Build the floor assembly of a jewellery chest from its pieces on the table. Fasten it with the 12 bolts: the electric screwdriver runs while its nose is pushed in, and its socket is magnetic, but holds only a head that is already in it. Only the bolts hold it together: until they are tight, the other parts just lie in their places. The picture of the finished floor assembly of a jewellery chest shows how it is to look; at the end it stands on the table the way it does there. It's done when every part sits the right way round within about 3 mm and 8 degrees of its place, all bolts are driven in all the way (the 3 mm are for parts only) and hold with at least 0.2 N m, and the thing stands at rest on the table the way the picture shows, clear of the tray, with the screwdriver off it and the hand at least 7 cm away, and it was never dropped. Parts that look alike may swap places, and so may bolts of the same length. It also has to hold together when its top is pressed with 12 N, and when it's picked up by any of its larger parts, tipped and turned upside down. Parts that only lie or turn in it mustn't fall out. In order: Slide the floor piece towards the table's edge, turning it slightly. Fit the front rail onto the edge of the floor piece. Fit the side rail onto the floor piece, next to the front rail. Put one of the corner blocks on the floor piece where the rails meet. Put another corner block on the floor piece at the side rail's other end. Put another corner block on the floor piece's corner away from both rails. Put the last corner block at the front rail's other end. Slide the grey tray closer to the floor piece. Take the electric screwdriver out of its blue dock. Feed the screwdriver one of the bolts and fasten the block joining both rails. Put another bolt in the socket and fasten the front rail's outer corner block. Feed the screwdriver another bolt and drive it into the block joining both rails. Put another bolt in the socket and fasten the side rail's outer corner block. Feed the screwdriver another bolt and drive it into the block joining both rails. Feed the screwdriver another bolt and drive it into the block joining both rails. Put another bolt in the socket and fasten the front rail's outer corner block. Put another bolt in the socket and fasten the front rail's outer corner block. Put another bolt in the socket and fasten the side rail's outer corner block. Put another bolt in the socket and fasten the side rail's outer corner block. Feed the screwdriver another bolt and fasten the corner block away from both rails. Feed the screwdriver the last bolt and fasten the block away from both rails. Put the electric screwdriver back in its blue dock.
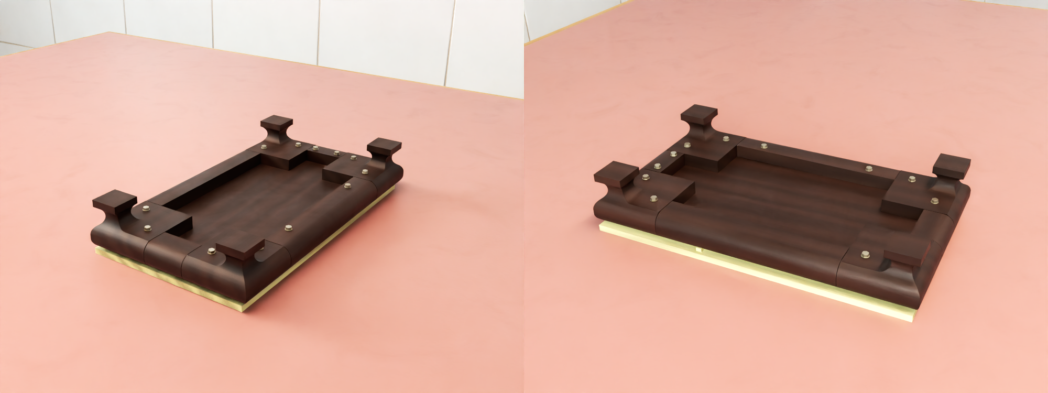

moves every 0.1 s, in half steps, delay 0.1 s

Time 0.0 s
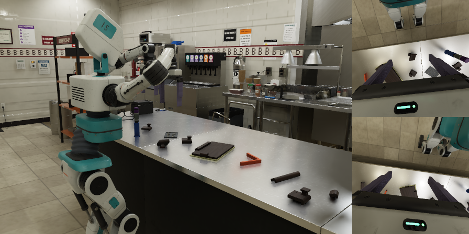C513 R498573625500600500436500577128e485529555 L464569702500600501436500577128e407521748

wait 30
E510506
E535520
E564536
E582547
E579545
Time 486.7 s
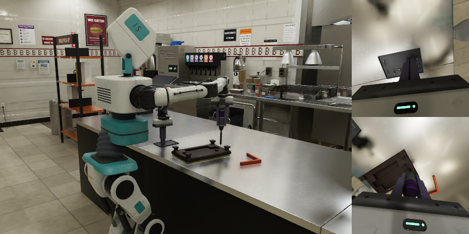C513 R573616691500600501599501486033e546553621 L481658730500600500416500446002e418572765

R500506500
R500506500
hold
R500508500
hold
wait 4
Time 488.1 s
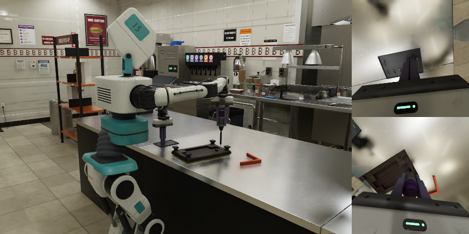C513 R572615691500600501599501486033e546553621 L481658730500600500416500446002e418572765

R500478500
R500486500
hold
R500498500
hold
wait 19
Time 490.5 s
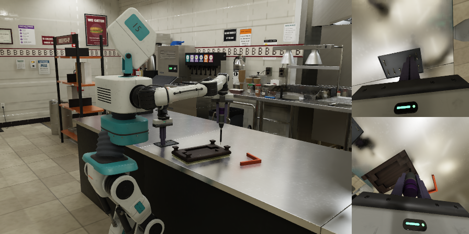C513 R572612691500600501599501486033e545551621 L481658730500600500416500446002e418572765

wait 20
R500502500
R500508500
R500512500
R500512500
R498512499
R498510499
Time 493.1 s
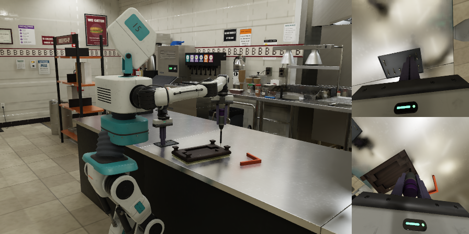C513 R573614691500600501599501486033e545552621 L481658730500600500416500446002e418572765

R500508500
R500506500
R500506500
hold
R500506500
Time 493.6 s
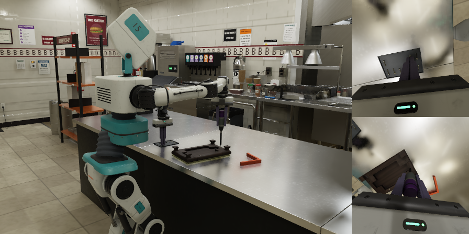C513 R572616691500600501599500486033e546553621 L481658730500600500416500446002e418572765

hold
hold
R500506500
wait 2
R498504499
R498500499
R500496500
R500494500
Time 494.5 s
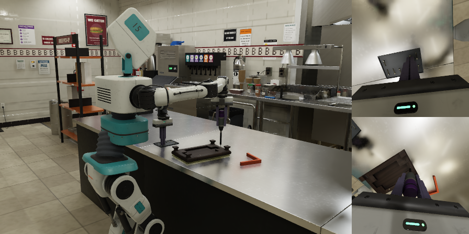C513 R572616691500600501599500486033e546553621 L481658730500600500416500446002e418572765

hold
R499494502
hold
R499500502
R500504500
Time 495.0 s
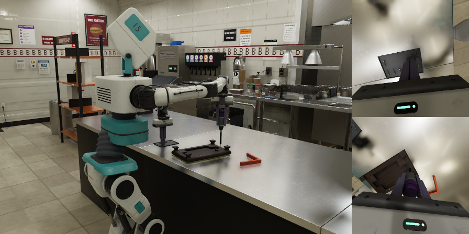C513 R572615691500600501599501486033e546553621 L481658730500600500416500446002e418572765

R500506500
R500506500
hold
R500508500
hold
hold
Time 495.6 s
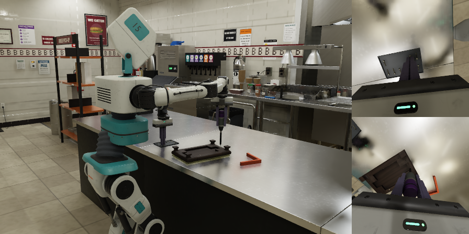C513 R572616691500600501599500486033e546554621 L481658730500600500416500446002e418572765

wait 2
R501504498
R501502498
R501500498
R501498498
R503496499
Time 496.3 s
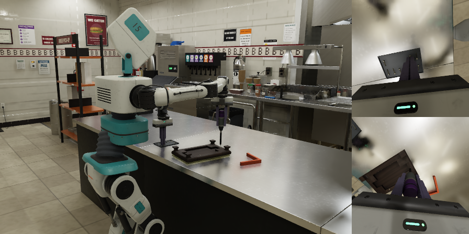C513 R572616691500600501599501486033e546553621 L481658730500600500416500446002e418572765

R503494499
hold
R499496502
R499500502
R499504502
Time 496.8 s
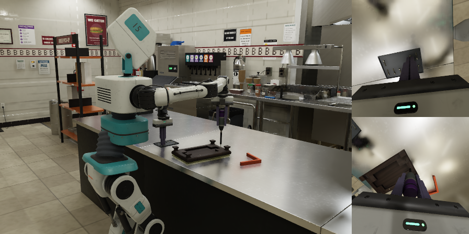C513 R573616691500600501599501486033e546553621 L481658730500600500416500446002e418572765

R500506500
R500506500
R500508500
R500508500
hold
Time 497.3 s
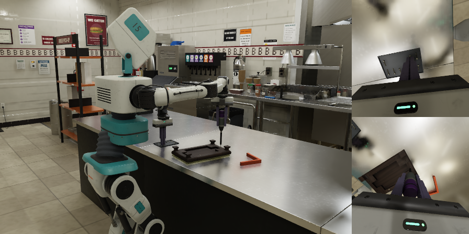C513 R573616691500600501599500486033e546554621 L481658730500600500416500446002e418572765

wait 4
R499502497
R499500497
R499498497
R498494499
R498494499
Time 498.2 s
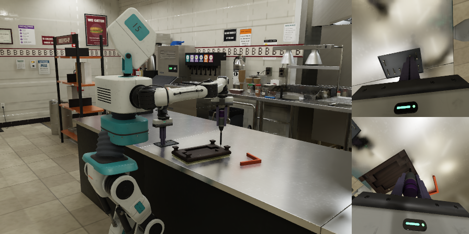C513 R572616691500600501599500486033e546553620 L481658730500600500416500446002e418572765

hold
hold
R500500500
R500504500
R500506500
R500506500
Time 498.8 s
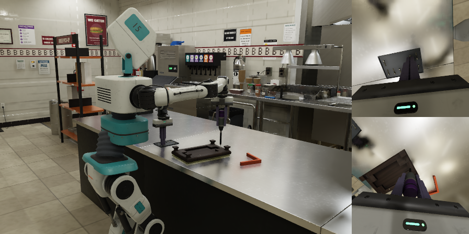C513 R572616691500600501599501486033e546553620 L481658730500600500416500446002e418572765

hold
hold
R500506500
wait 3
R500502500
R498496499
R498490499
R501482498
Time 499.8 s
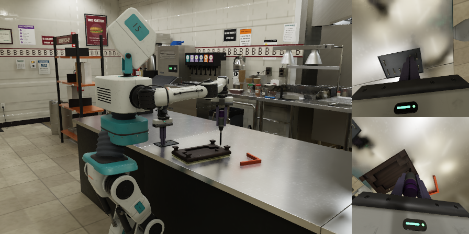C513 R572616691500600501599500486033e546553620 L481658730500600500416500446002e418572765

R500476500
R499478502
R499484502
hold
hold
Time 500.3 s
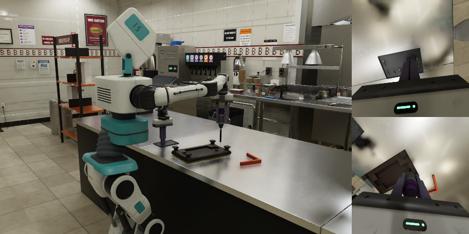C513 R572612691500600501599501486033e545551621 L481658730500600500416500446002e418572765

hold
hold
hold
hold
hold
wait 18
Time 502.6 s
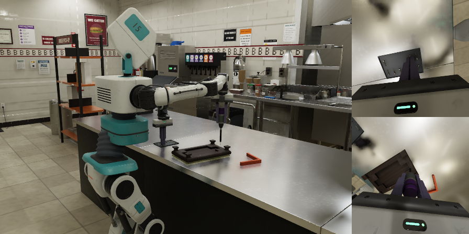C513 R572611691500600501599501486033e545551621 L481658730500600500416500446002e418572765

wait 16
R500502500
R502506501
R503512499
R503512499
R503512499
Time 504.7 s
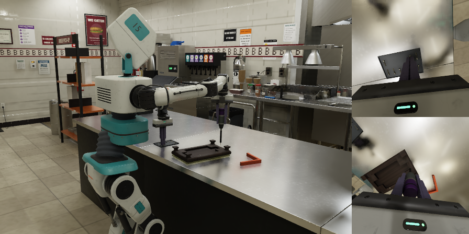C513 R572613691500600501599501486033e546552621 L481658730500600500416500446002e418572765

R502510501
R502508501
R500506500
R500504500
R500506500
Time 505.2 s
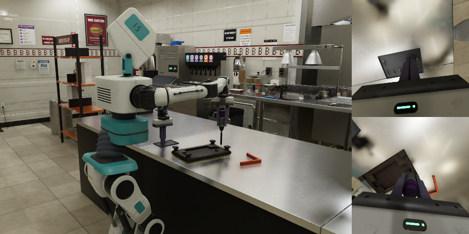C513 R573616691500600501599500486033e546553621 L481658730500600500416500446002e418572765

hold
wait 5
R500502500
R497500501
R497498501
R499494502
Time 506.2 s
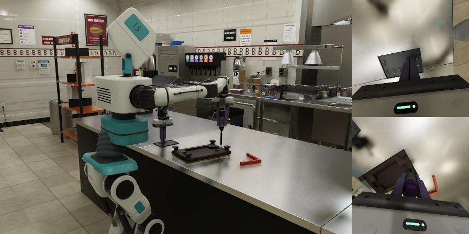C513 R573616691500600501599500486033e546554621 L481658730500600500416500446002e418572765

hold
R500494500
hold
R500500500
R500504500
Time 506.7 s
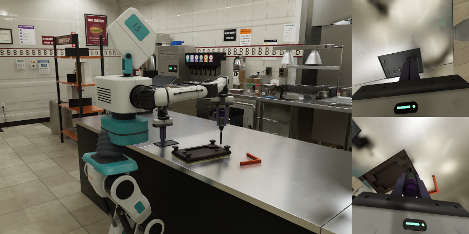C513 R573615691500600501599501486033e546553621 L481658730500600500416500446002e418572765

R500506500
R500506500
R500504500
hold
hold
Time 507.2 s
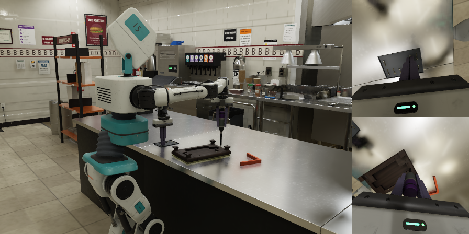C513 R573617691500600501599501486033e546554621 L481658730500600500416500446002e418572765

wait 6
L500498500
R498500499 L503488499
R498502499 L508478496499498496500
R498506499 L515472493497496490500
R500506500 L525470490495494483500
R500508500 L537470485493490476500
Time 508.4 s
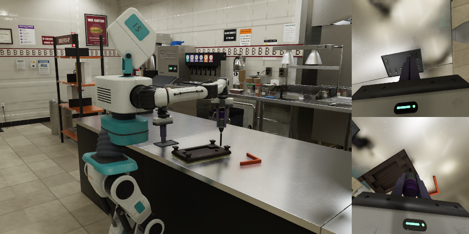C513 R573618691500600501599501486033e546555621 L483654729503600499417502444002e417571766

R500510500 L546470482493488472500
R500512500 L550474479492488470500
R500514500 L553474481492488468500
R500514500 L553474483491488465500
R502514501 L552474480491486465500
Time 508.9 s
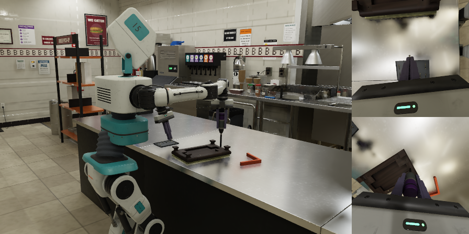C513 R573620691500600501599500486033e546555621 L496646724529596495426519435002e412571767

L552474480490486467500
R500512500 L553472483490488467500
L552472484490488467500
L550472484492488468500e495522496
L546476482492488468500
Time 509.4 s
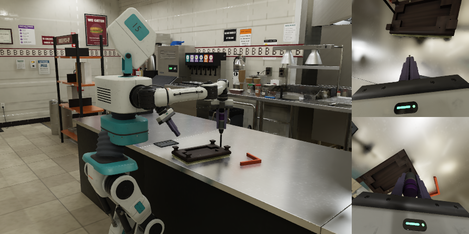C513 R573620691500600501599500486033e546556621 L510638719558581492444534425002e408577766

L541478487493490472500
L531482490495492479500
L519488494496494486500
R502512501 L510494497
hold
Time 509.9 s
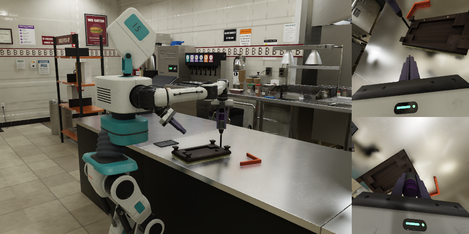C513 R573620691500600501599500486033e546556621 L519633716575565494459540418002e408584764

R500512500
hold
hold
R503512499
hold
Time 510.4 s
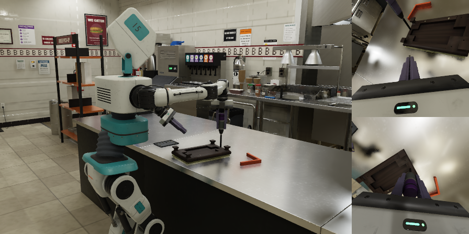C513 R573621691500600501599500486033e546556621 L519633716576565494459540418002e408584764

hold
hold
hold
hold
hold
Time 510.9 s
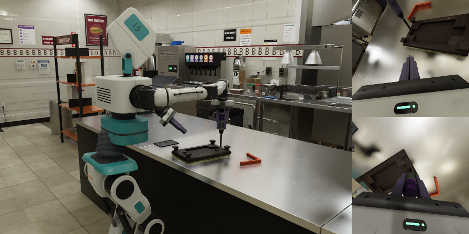C513 R573621691499600501599501486033e546556621 L519633716576565494459540418002e408584764

hold
hold
hold
hold
hold
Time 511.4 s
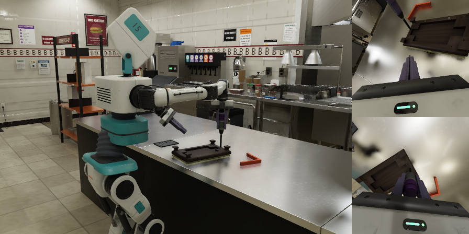C513 R573621691499600501599501486033e546556621 L519633716576565494459540418002e408584764

hold
R501512498
hold
hold
hold
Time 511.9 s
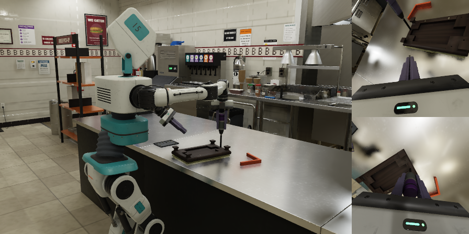C513 R573621691500600501599501486033e546556620 L519633716576565494459540418002e408584764

R500512500
hold
hold
hold
R503512499
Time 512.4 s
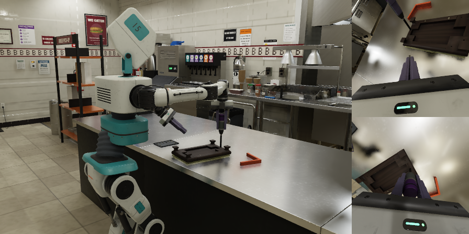C513 R573621691500600501599500486033e546556621 L519633716576565494459540418002e408584764

hold
hold
R500510500
hold
hold
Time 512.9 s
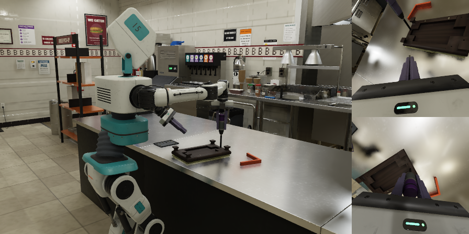C513 R573622691499600501599501486033e546556621 L519633716576565494459540418002e408584764

R500512500
hold
hold
hold
hold
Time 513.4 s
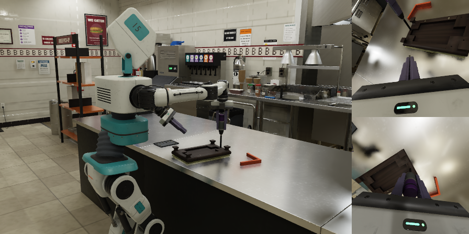C513 R573622691500600501599500486033e546556621 L519633716576565494459540418002e408584764

hold
hold
hold
hold
hold
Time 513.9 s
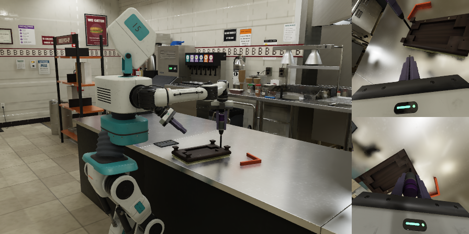C513 R573622691500600501599500487033e546556621 L519633716576565494459540418002e408584764

hold
hold
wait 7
R500508500
R500504500500498500500
R500500500
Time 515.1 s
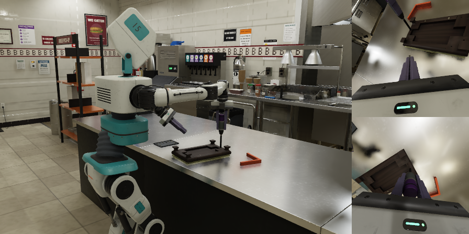C513 R573622691500600501599500486033e546556621 L519633716576565494459540418002e408584764

R500496500500498500500
R500490500
R500480500500498500500
R497466501
R491462501506494502500
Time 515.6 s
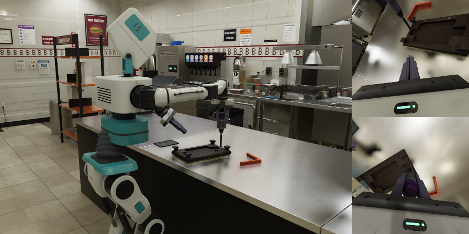C513 R573618691500600501599500488033e546555621 L520633716576565494459540418002e408584764

R483464500511490504500
R470470500521484507500
R455478501528476510500
R444486502534472512500
R437488503538468513500
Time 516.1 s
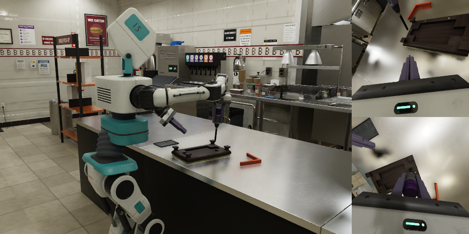C513 R565611691493598518600506504033e549554610 L520633716576565494459540418002e408584764

R434488502539466516500
R432486501539468516500
R432486501540468514500
R434484500538468513500
R440488502534472512500
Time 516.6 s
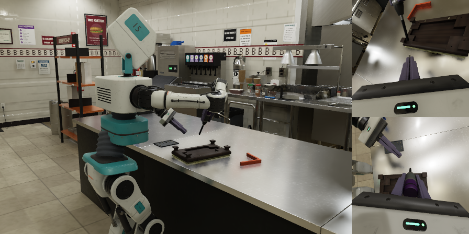C513 R546608692471584547592510538033e550564590 L520633716576565494459540418002e408584764

R449496505528478510500
R461502508518484509500
R473506510511490506500
R485506507506494502500
Re500496500
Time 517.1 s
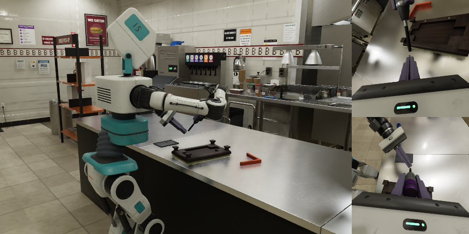C513 R535608694457571556584508554033e549571583 L520633716576565494459540418002e408584764

R500500500
hold
hold
hold
L500500500
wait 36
R497498501497504503500
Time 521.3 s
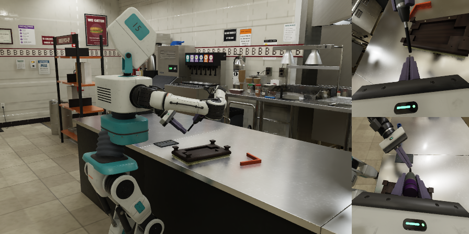C513 R535608694457571556584508554033e549571583 L520633716576565494459540418002e408584764

R494496506491516514500
R492496510483530524500
R493498508476540532500 L500498500
R496502505472546537500
R499502502472548539500
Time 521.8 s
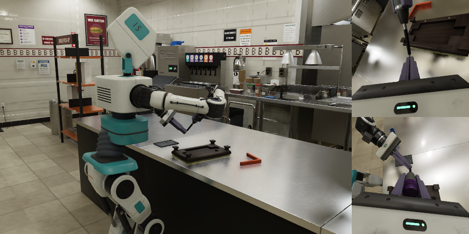C513 R534608696457571556590528534033e549570585 L520633716576565494459540418002e408584764

R500500500472548539500
R498500499472548537500
R498500499470548536500
R497500501472546537500
R499498502475542534500
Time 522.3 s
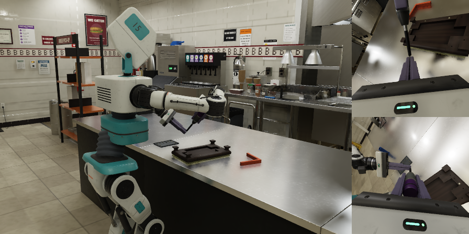C513 R533609696457571556577561482033e549568584 L520633716576565494459540418002e408584764

R499500502477536528500
R499500502484524520500
R497502501503498499500
R497502501516474478500e500500500
R497502501523462470500
